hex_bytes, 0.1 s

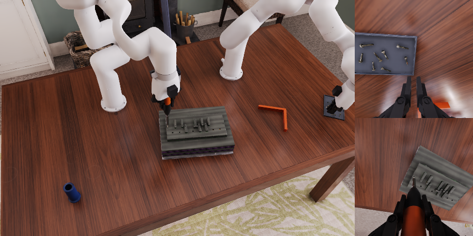R -37 852 783, 0 100 0, 85 0 53, 30. L 739 1039 923, -21 98 2, -25 -3 -97, 10. Camera 1861, 0 77 64, 100 -1 0

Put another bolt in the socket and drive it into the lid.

800800800800800800FFF8447D982D81081A7A6E33
